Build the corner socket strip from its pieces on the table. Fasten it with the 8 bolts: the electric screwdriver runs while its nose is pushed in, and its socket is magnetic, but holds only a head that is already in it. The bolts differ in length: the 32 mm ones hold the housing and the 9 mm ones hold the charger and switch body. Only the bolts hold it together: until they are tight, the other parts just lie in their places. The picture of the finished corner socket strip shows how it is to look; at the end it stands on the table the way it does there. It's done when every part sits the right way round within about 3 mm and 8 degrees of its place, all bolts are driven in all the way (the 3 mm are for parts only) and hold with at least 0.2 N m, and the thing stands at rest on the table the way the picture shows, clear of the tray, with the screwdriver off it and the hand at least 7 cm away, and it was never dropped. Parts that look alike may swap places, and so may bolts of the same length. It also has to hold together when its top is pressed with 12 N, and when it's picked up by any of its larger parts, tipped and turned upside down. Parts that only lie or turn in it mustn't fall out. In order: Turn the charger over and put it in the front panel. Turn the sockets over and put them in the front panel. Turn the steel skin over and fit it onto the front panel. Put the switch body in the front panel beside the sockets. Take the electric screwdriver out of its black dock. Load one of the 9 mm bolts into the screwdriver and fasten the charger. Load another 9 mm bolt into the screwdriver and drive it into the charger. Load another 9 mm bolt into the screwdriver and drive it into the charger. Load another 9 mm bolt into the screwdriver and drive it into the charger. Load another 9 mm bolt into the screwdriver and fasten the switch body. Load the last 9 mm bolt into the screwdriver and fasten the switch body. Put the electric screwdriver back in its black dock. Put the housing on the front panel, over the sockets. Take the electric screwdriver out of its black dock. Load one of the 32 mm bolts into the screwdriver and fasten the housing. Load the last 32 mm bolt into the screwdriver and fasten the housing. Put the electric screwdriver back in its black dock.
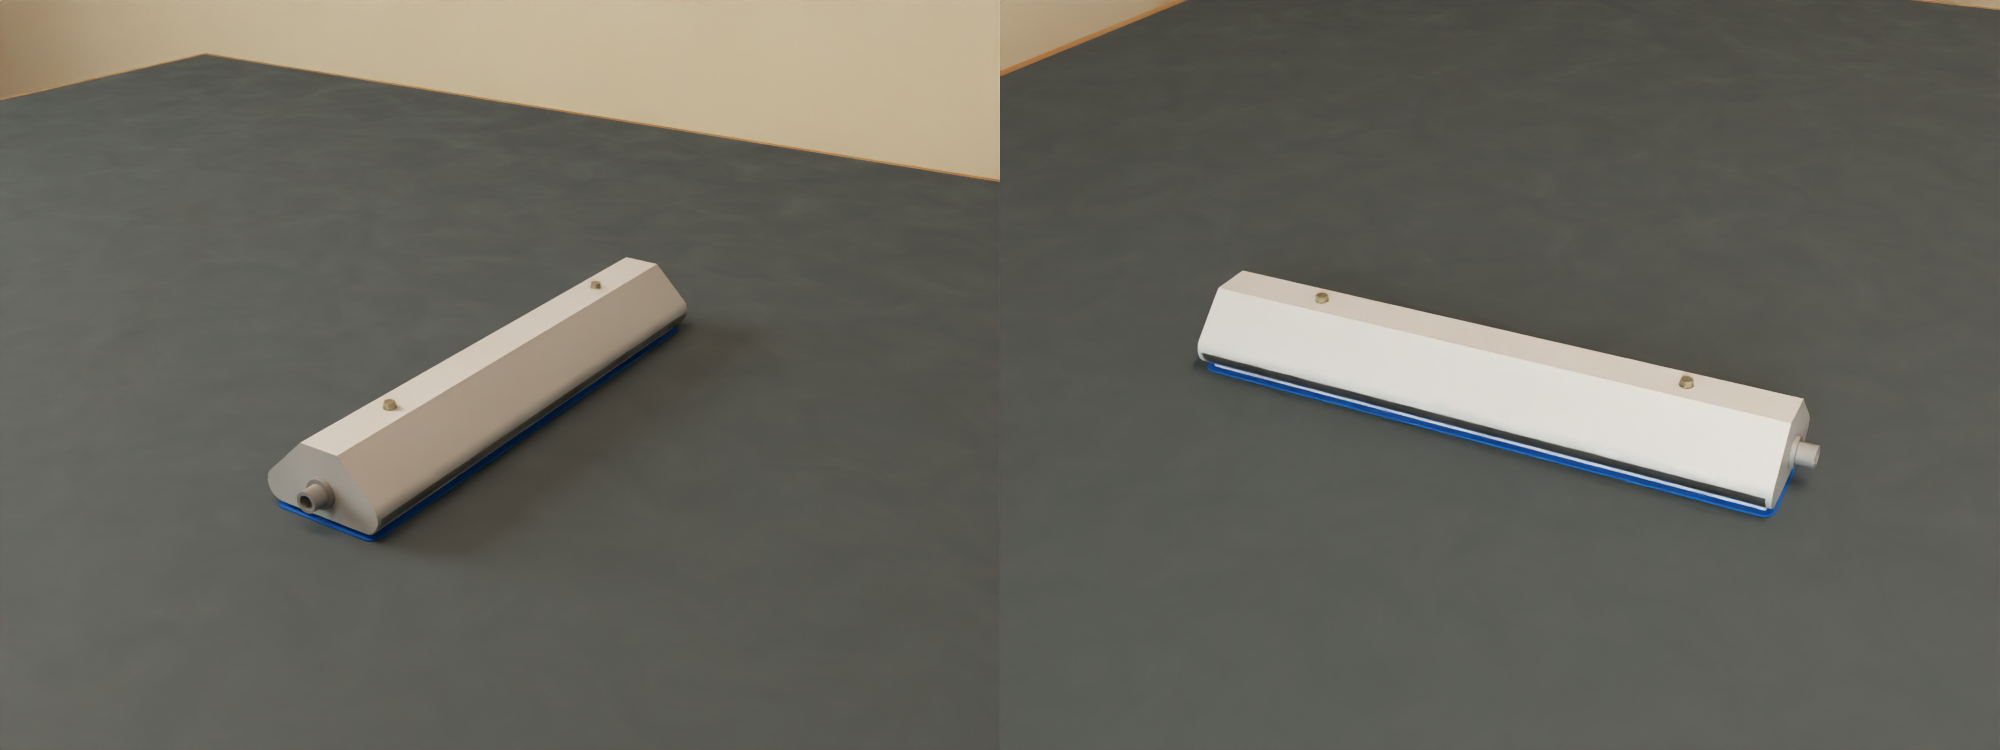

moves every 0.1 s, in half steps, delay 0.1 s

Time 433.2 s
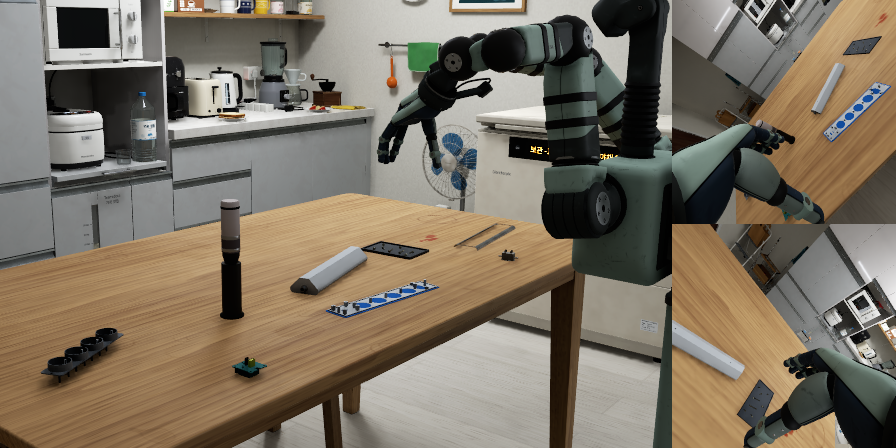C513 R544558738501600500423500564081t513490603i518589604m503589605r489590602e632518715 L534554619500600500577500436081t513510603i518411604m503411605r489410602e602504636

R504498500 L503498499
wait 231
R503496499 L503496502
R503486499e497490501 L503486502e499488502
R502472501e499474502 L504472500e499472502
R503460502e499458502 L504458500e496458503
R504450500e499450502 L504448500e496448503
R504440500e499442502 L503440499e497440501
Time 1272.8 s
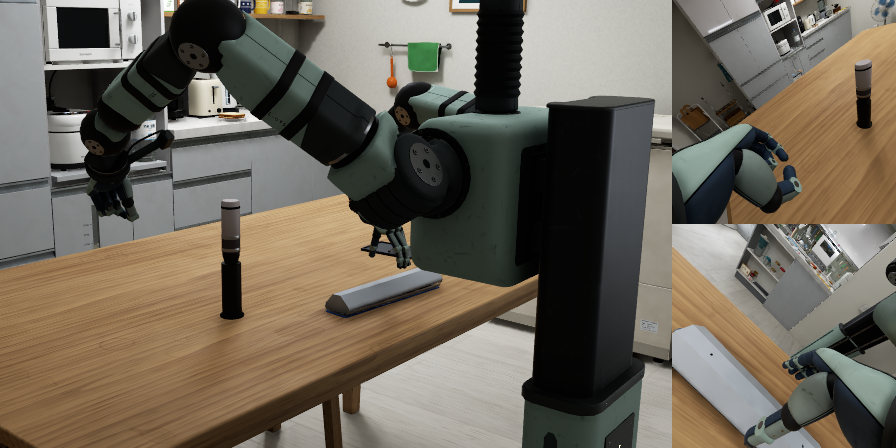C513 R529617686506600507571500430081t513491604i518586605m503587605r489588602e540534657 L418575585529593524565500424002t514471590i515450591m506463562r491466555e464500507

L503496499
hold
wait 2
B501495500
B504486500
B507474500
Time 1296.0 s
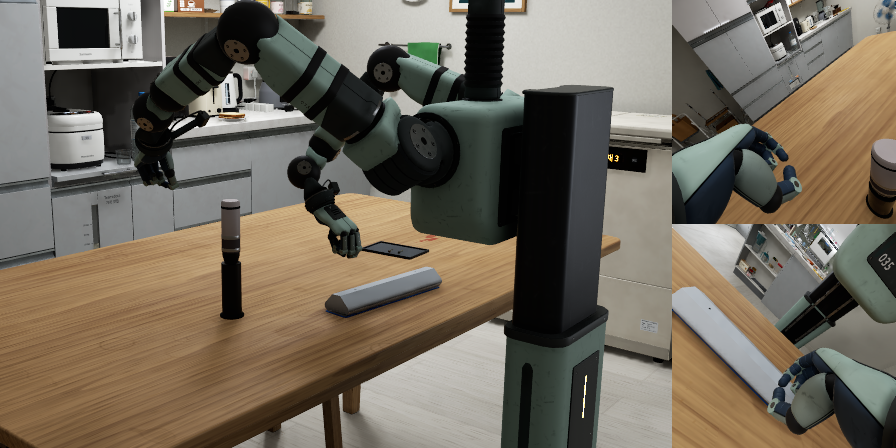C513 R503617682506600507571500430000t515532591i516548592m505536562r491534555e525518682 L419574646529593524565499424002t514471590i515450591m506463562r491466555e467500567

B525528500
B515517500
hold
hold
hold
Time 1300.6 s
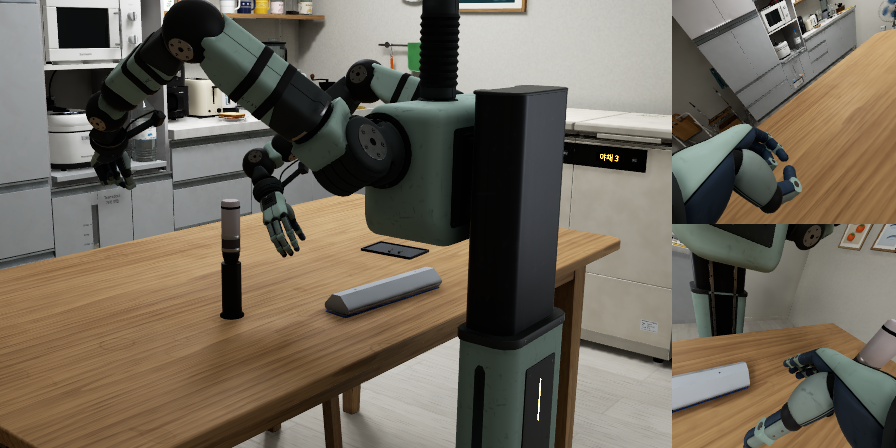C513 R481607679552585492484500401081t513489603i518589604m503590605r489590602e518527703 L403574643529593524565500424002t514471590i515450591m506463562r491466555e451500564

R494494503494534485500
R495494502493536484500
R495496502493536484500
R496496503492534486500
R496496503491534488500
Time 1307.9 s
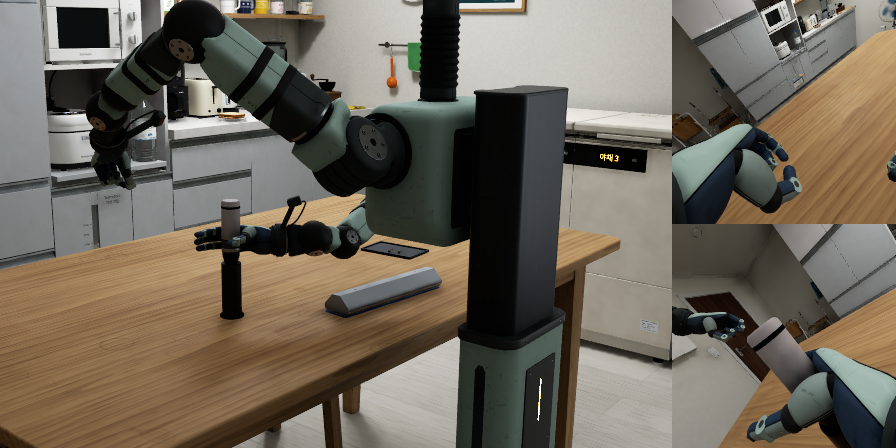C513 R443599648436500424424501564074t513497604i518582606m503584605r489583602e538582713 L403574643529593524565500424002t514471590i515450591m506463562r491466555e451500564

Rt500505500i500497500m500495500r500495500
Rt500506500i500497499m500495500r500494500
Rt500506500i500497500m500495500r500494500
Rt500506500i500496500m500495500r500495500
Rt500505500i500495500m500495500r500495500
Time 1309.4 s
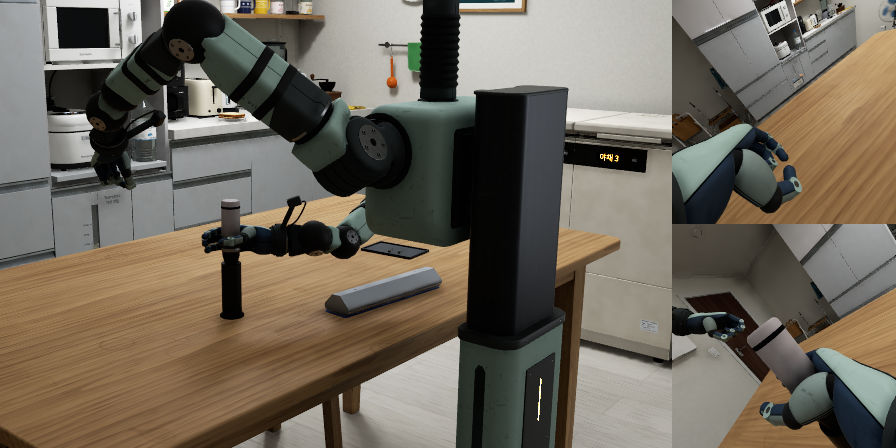C513 R443599648436500424424501564032t513517604i517562605m503561605r490559602e538582713 L403574643529593524565500424002t514471590i515450591m506463562r491466555e451500564

Rt500504500i500495500m500495500r500495500
Rt500504500i500495500m500495500r500495500
Rt500504500i500495500m500495500r500495500
Rt500504500i500495500m500495500r500495500
Rt500504500i500495500m500495500r500495500
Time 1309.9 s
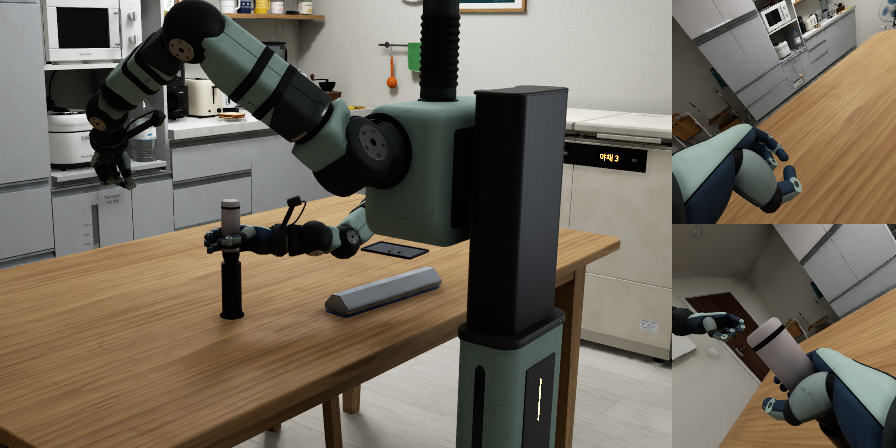C513 R443599648436500424424501564020t513522604i517555605m503554605r490552602e538582713 L403574643529593524565500424002t514471590i515450591m506463562r491466555e451500564

Rt500504500i500494500m500495500r500495500
Rt500505500i500499500m500495500r500495500
Rt500505500i500501500m500495500r500495500
Rt500499500m500495500r500496500
Rm500495500r500501500
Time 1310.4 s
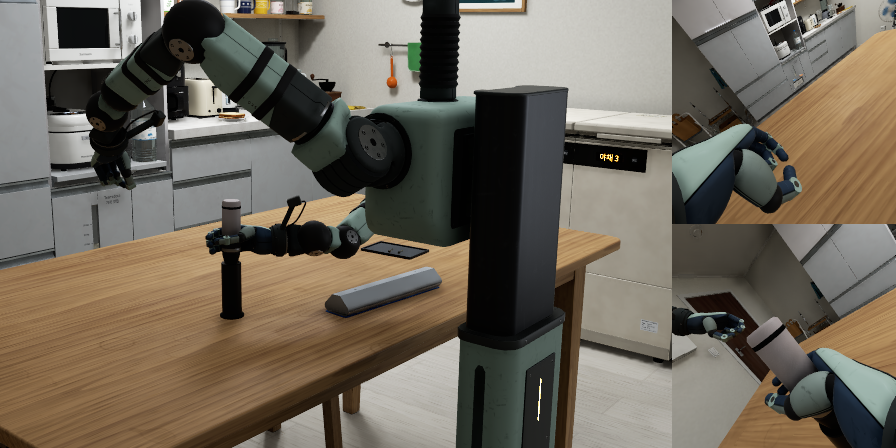C513 R443599648436500423423501564008t513528605i517551606m503546605r489545602e538582714 L403574643529593524565500424002t514471590i515450591m506463562r491466555e451500564

Rt501513496i500490497m500497498r500498499
Rt503530486i499482492m501494495r501497498
Rt506540475i499476488m501491493r501494497
Rt505530480r501493497
Rt504525484r501495498
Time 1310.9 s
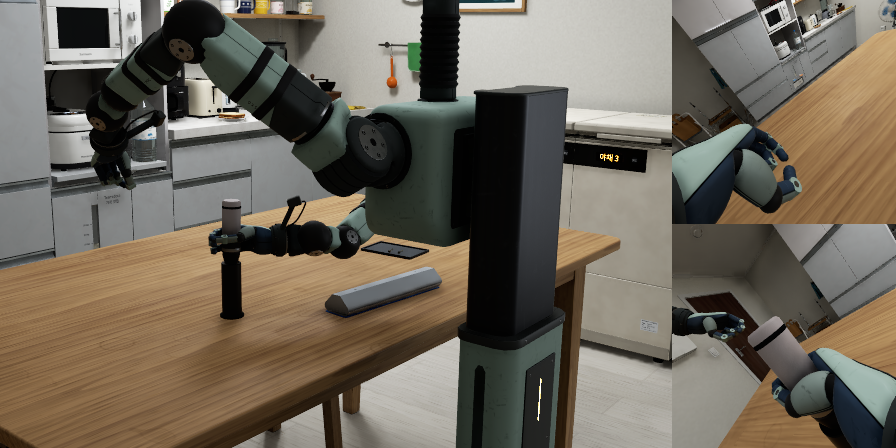C513 R443599648436500423423501564000t513540600i517545603m505541602r490542601e538582714 L403574643529593524565500424002t514471590i515450591m506463562r491466555e451500564

Rt503524485i499479489m498494497
Rm498493497
R504496500t504525484i499479488
R504482500i498479488m501494497
R504462500
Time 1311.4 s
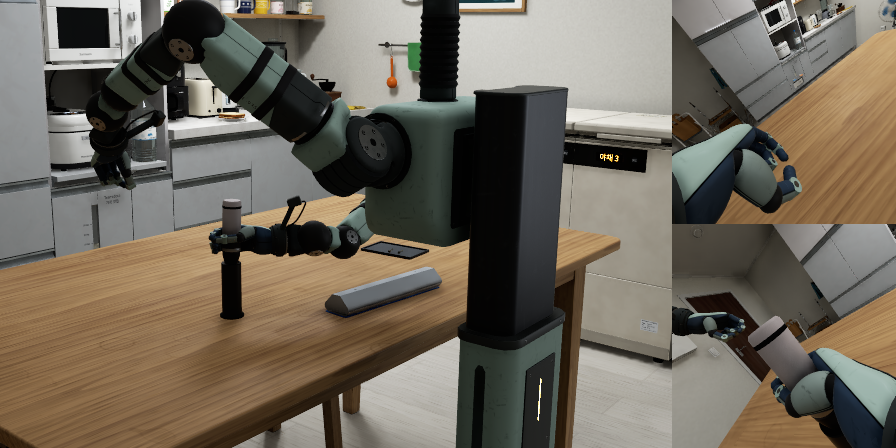C513 R443599648436500423423501564000t512541600i518544603m503538601r491539600e538582714 L403574643529593524565500424002t514471590i515450591m506463562r491466555e451500564

R503442499
R503432499
R503428499t505525485e497464517
R501428498
R501428498i498479488r500498499
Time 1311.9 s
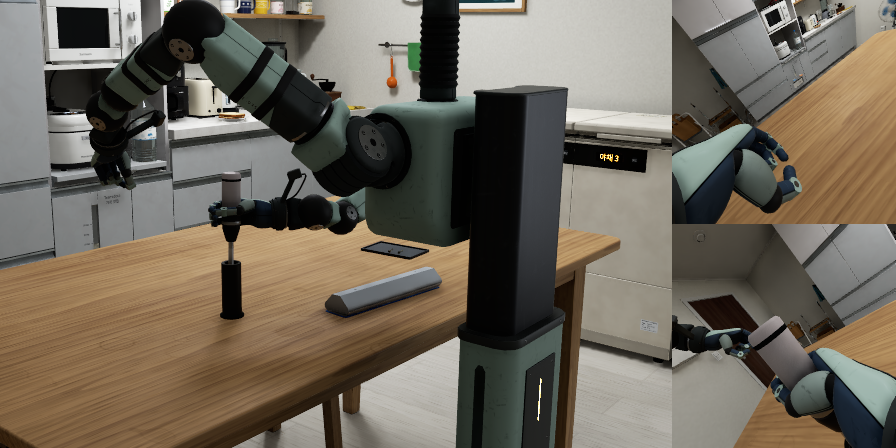C513 R443585648436499424424502564000t513541600i518544603m504538601r491539599e538575717 L403573643529593524565500424002t514471590i515450591m506463562r491466555e451500564

R503428499
R504430500
R506430501
R506440501i498478487e503462511
R504454500
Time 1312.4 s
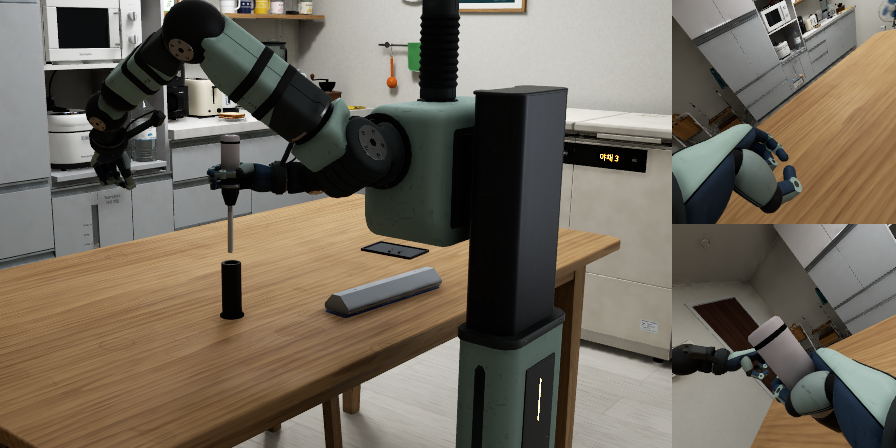C513 R443566648436499424424502564000t513541600i518544604m504537601r491539599e537563721 L403574643529593524565500424002t514471590i515450591m506463562r491466555e451500564

R503474499
Rt505524485
hold
hold
Ri498478487
Rt505524486
hold
Ri498477487
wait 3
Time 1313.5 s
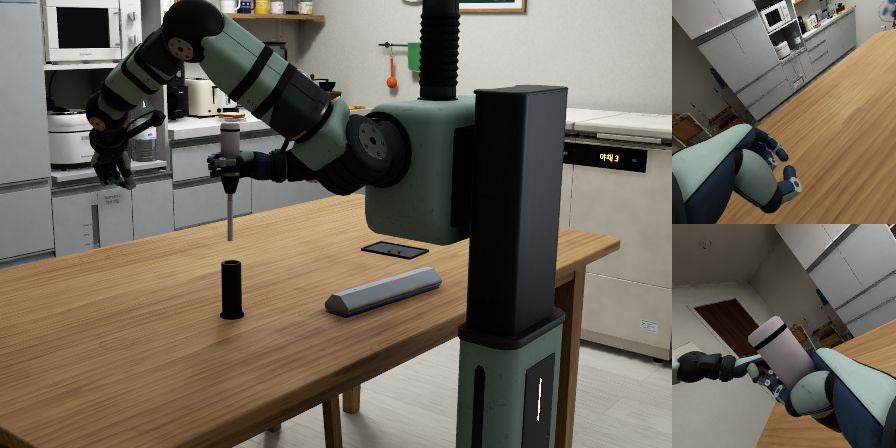C513 R443561648436499423423502564000t513540600i518544604m504537601r491539599e537559722 L403574643529593524565500424002t514471590i515450591m506463562r491466555e451500564

Ri498477486
hold
hold
hold
hold
hold
Rt505524486
hold
hold
hold
hold
hold
hold
hold
Ri498477485r500499500
hold
hold
Rt506523487i498477486r500498499
hold
hold
hold
hold
hold
hold
hold
hold
Ri498477485
hold
hold
hold
hold
Ri498477485
hold
hold
hold
hold
hold
Rt507523488i498476485
hold
Rt507523487
hold
hold
hold
hold
hold
Ri498476484
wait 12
R503492499
R503482499
R503476499
R503476499
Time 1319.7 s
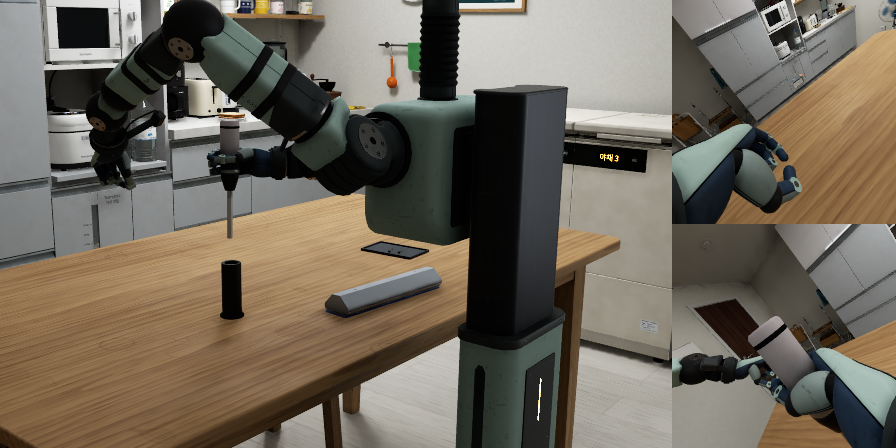C513 R443559647436499423423502564000t513539601i518543603m504536601r490539599e536558722 L403574643529593524565500424002t514471590i515450591m506463562r491466555e451500564

R502480501
R503486502
Ri498475484
hold
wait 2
B500499500
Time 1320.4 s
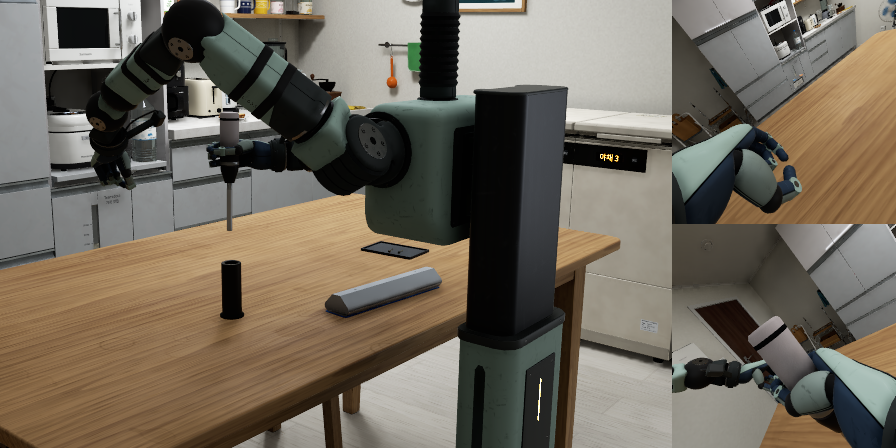C513 R443556648436499423423502564000t513539601i518543603m504536601r490539599e536555722 L403574643529593524565500424002t514471590i515450591m506463562r491466555e451500564

Ri498475483 B500494500
B500487500
B500480500
B499474500
B499468500
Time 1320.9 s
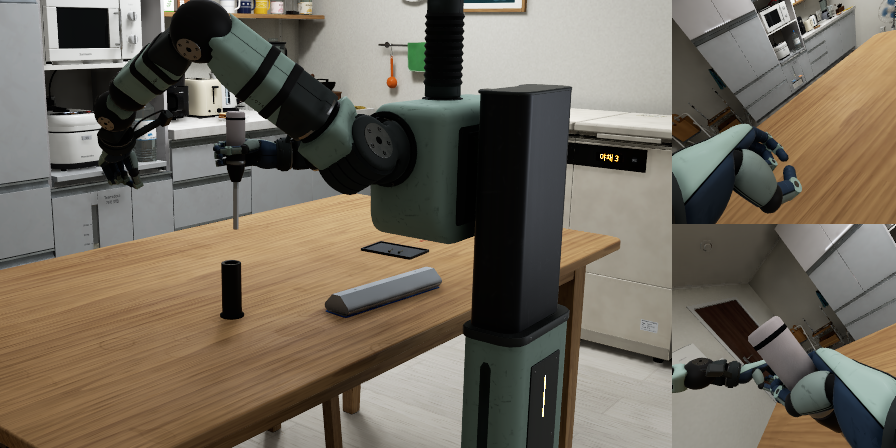C513 R446556652436499423423502564000t513539601i518543603m504536601r490539599e540555726 L407574647529593524565500424002t514471590i515450591m506463562r491466555e454500568

B499462500
B500456500
B500450500
B499445499
B499441499
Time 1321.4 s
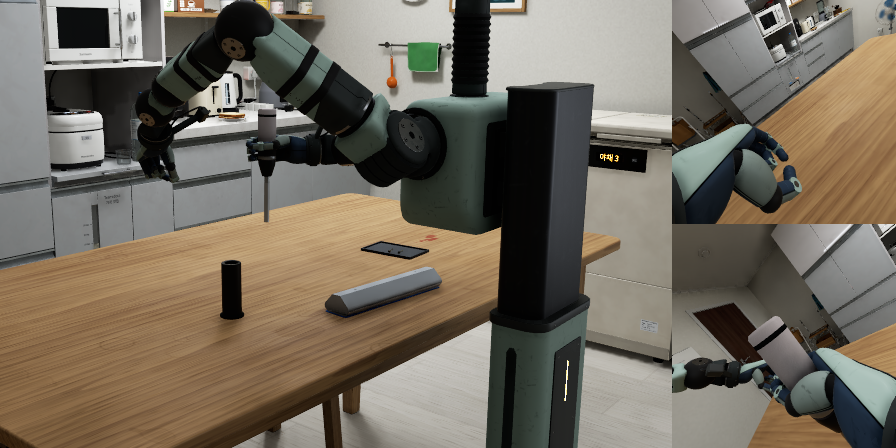C513 R461556670436499423423502564000t513539601i518543603m504536601r490539599e553555742 L421574665529593524565500424002t514471590i515450591m506463562r491466555e467500584

B499437500
B499434500
B498431500
R503498499 B499429499
B499427499
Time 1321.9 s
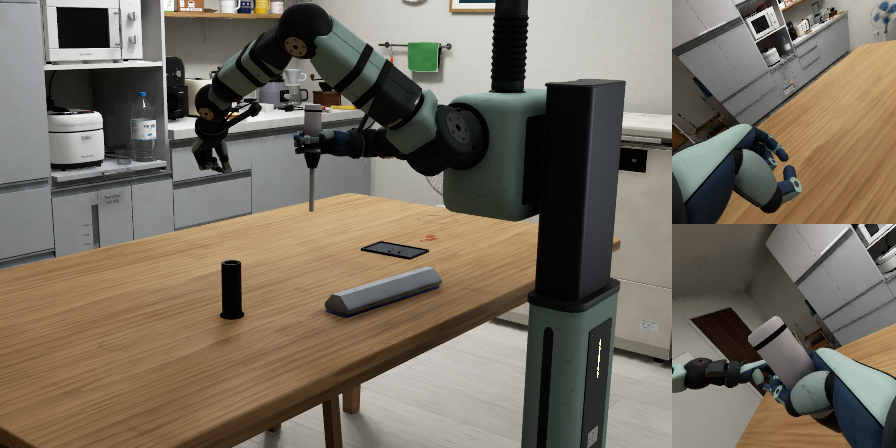C513 R484556696436499423423502564000t513539601i518543603m504536601r490539599e575555768 L444574692529593524565500424002t514471590i515450591m506463562r491466555e489500610

B499426499
B498425500
B499425500
B499426500
B499428500
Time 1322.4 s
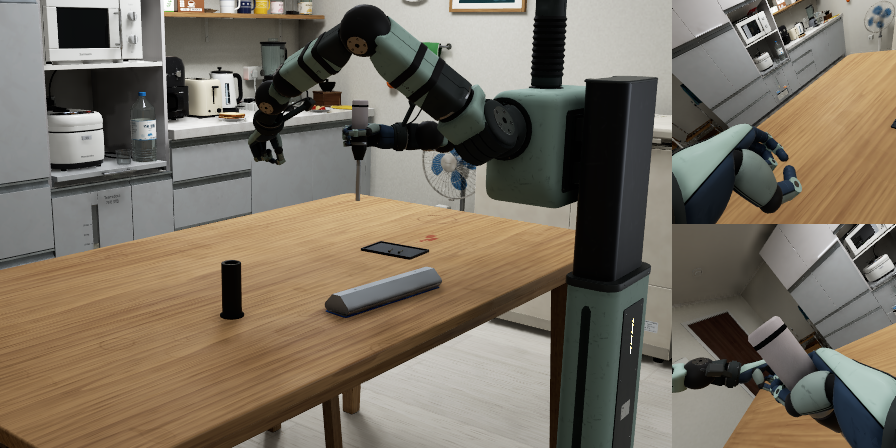C513 R509556727435499424424502565000t513539601i518543603m504536601r490539599e600555798 L470573722529593524564500423002t514471590i515450591m506463562r491466555e514500641

B499430500
B499432499
B499435499
B499439500
B499444500
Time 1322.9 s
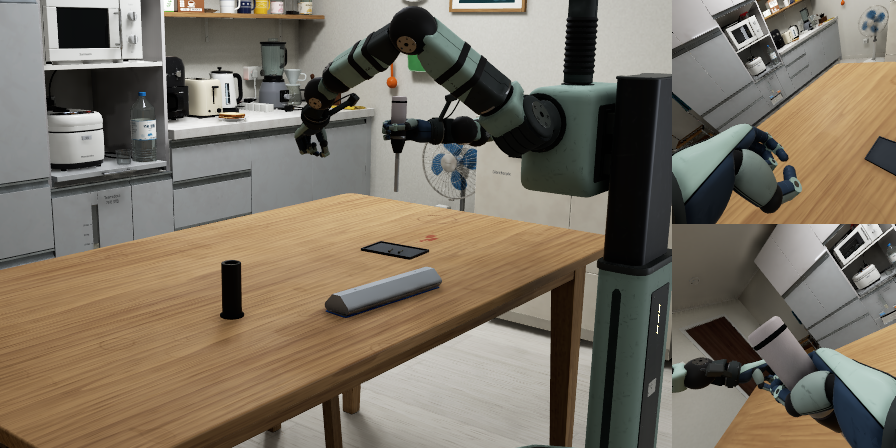C513 R533556755435499424424502565000t513539601i518543603m504536601r490539599e624555827 L493573751529593524564500423002t514471590i515450591m506463562r491466555e538500669

B499448500
B499453500
B499459500
B499465499
B500471500
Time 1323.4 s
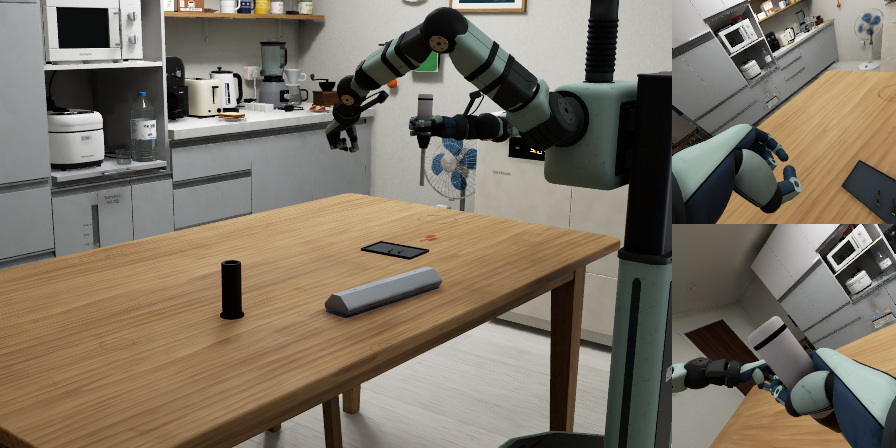C513 R549556775435499424424502565000t513539601i518543603m504536601r490539599e642555847 L510573770529593524564500423002t514471590i515450591m506463562r491466555e555500689

B500478500
B500484500
B499491500
hold
hold
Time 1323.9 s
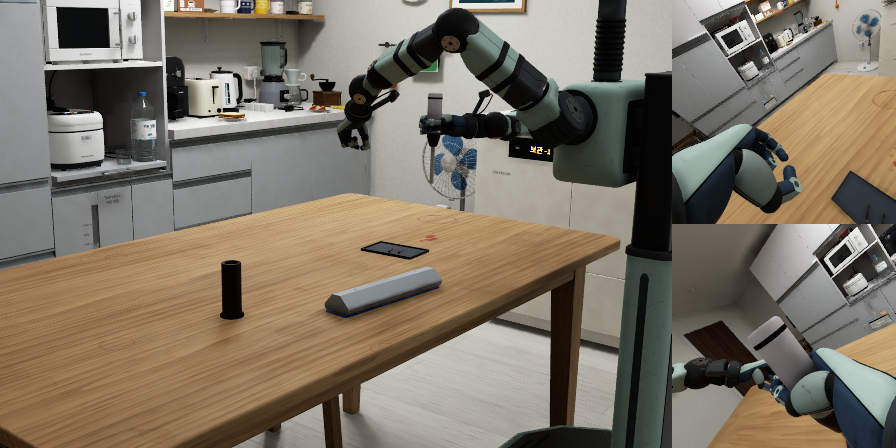C513 R555556782435499424424502565000t513539601i518543603m504536601r490539599e649555855 L516573777529593524564500423002t514471590i515450591m506463562r491466555e562500698

hold
hold
hold
hold
hold
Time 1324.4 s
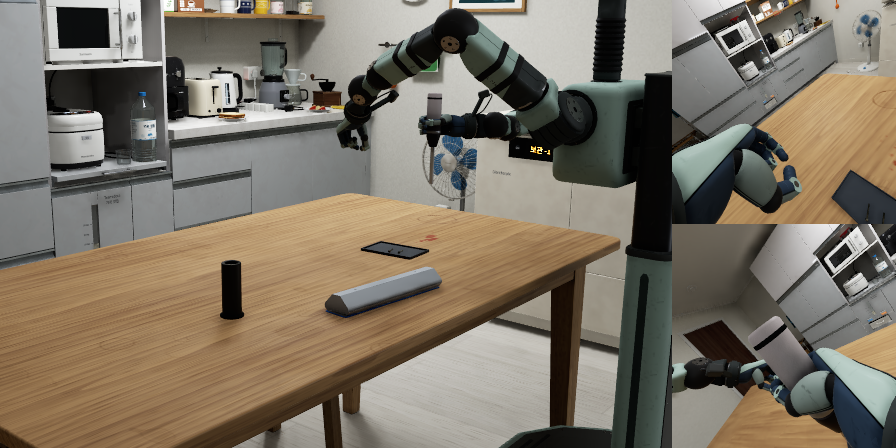C513 R555556781435499424424502565000t513539601i518543603m504536601r490539599e649555855 L515574777529593524564500423002t514471590i515450591m506463562r491466555e562500698

hold
hold
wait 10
L504500500500502500500
R507498504 L506504501500508500500
R509498508 L511510501499516502500
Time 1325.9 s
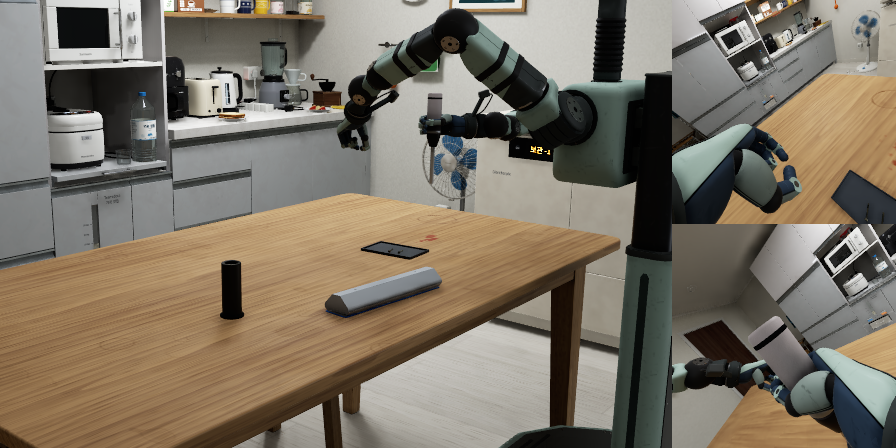C513 R555556781435499424424502565000t513539601i518543603m504536601r490539599e649555855 L515574777529593524564500423002t514471590i515450591m506463562r491466555e562500698

R512498511 L514518503499526502500
R513496514 L513524505499532502500
R515496515 L513528505500536500500
R518498517 L516528504497538501500
R519500520 L519528504497538501500
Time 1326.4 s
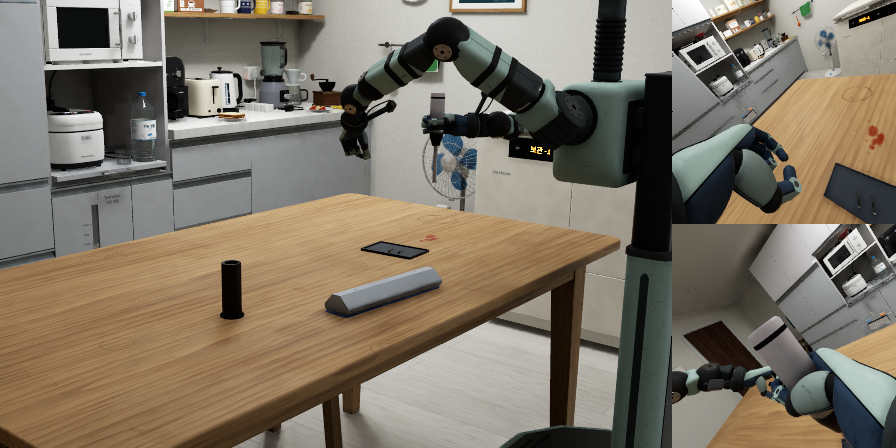C513 R557556784435499424424502565000t513539601i518543603m504536601r490539599e652555857 L518579777533593516544500410002t514471590i515450591m506463562r491466555e558504701

R520498522 L520526505499538502500
R521498523 L519528504499538502500
R521498523503500499500 L518528505499540502500
R523498524 L518528505500540500500
R525498525 L518528505500538500500
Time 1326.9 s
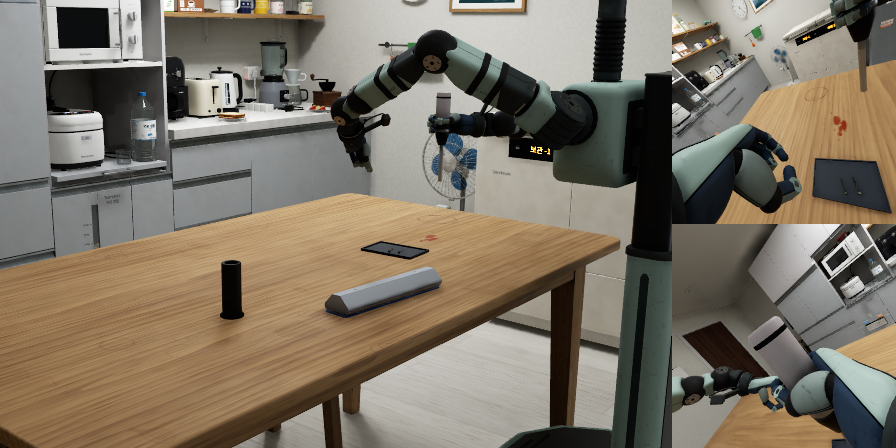C513 R562557791435500424424501565000t513539601i518543603m504536601r490539599e659554861 L522588778535594500505498400002t514471590i515450591m506463562r491466555e554511709

R526498528 L519526504501538503500
R526498528 L520526505501538503500
R526498526 L519528504499538502500
R524498527 L517530503499538502500
R524498527503498499500 L519528504499538502500
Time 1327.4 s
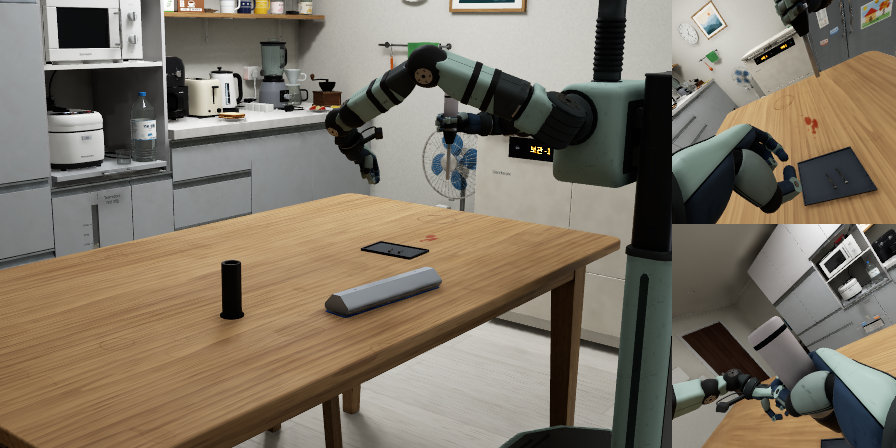C513 R568557798435500424424501565000t513539601i518543603m504536601r490539599e669552864 L526596779532594488471498404002t514471590i515450591m506463562r491466555e551518718

R524498527 L520528505501538503500
R522498526 L521528503501538503500
R523498524e535506503 L520530502499538502500
R523500524 L517530503500538500500
R524500527 L517530503502538501500
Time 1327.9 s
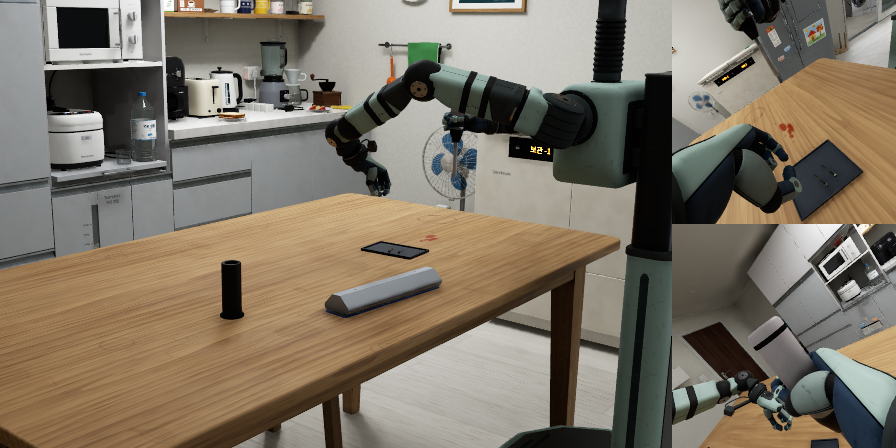C513 R573557806436501423423501564000t513539601i518543603m504536601r490539599e679552866 L530604780524595478439497421002t514471590i515450591m506463562r491466555e550527727

R524498527 L518528501501538503500
R523498524 L519528499501538503500
R523498524 L518528501501538503500
R524498527503500499500 L518530501502538501500
R524498527 L520528502502538501500
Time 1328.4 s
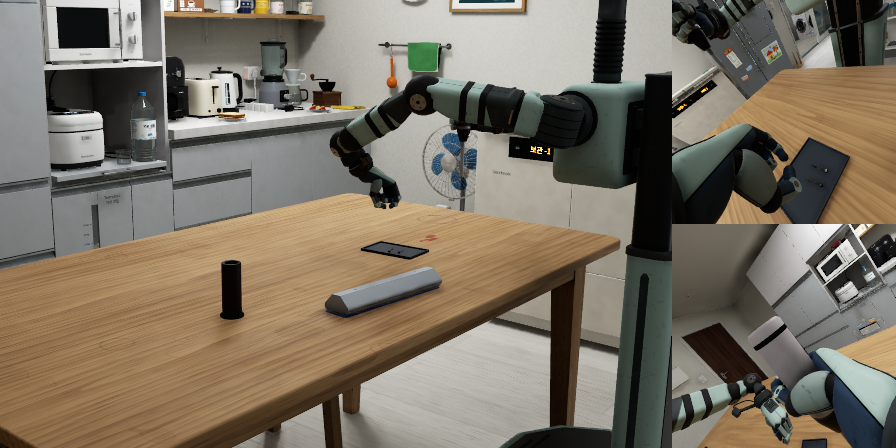C513 R579557813436501423423501564000t513539601i518543603m504536601r490539599e689551866 L534612781514595472415497447002t514471590i515450591m506463562r491466555e551535736

R522498526 L521528500501538503500
R523498524 L519528499501540503500
R523498524 L519530499502540501500
R520498521 L518530501500538500500
R519498520 L516530500502538501500
